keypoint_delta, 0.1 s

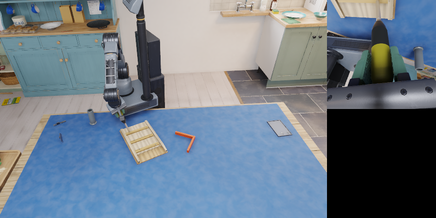R -287 881 1118, 2 92 38, -81 24 -53, 32. Base. Camera 1085, -2 61 79, 100 3 0

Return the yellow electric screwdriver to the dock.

R471512482495498498548487532 B500500500
